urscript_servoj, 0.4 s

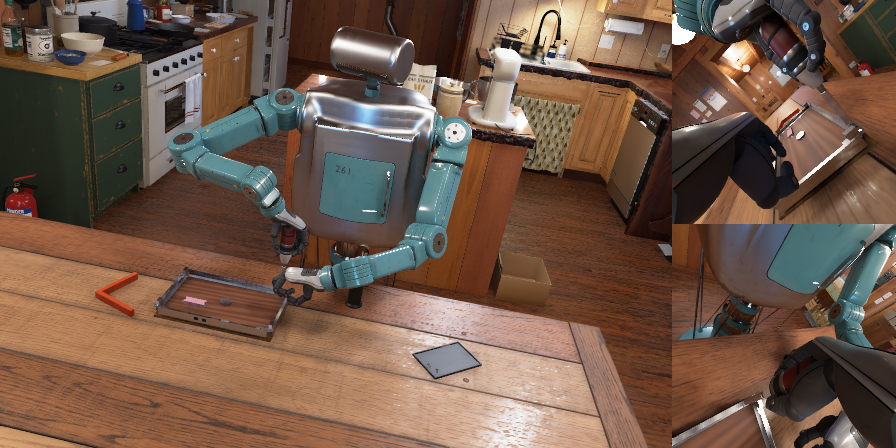R joints 63 51 -70 120 96 -75 -58, 332 -146 153, 5 -6 -100, -49 87 -7, 25, tips 15 26 124, 23 66 125, 7 66 124. L joints 37 -1 -38 71 72 -62 -66, 443 -119 73, -1 -42 -91, 1 91 -42, 2, tips 17 -34 106, 18 -60 108, 7 -44 74. Torso joints 319. Base. Camera 1664 115 911, -89 -9 -44, -16 98 12
servoj([1.0924, 0.8909, -1.2184, 2.0869, 1.6729, -1.3053, -1.0205]) # right
rq_move(187) # right
set_thumb([0.015, 0.026, 0.124]) # right
set_index([0.023, 0.066, 0.125]) # right
set_middle([0.007, 0.066, 0.124]) # right
servoj([0.6397, -0.0218, -0.6647, 1.2313, 1.2482, -1.0881, -1.1586]) # left
rq_move(249) # left
set_thumb([0.017, -0.034, 0.106]) # left
set_index([0.018, -0.060, 0.108]) # left
set_middle([0.007, -0.044, 0.074]) # left
set_torso([0.319])
set_base([0.000, 0.000, 0.0000])

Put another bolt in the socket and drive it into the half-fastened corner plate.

servoj([1.0800, 0.9061, -1.2038, 2.0623, 1.7109, -1.2993, -1.0691]) # right
rq_move(227) # right
set_thumb([0.019, 0.058, 0.111]) # right
set_index([0.021, 0.052, 0.121]) # right
set_middle([0.006, 0.052, 0.118]) # right
set_thumb([0.017, -0.035, 0.106]) # left
set_index([0.018, -0.059, 0.108]) # left
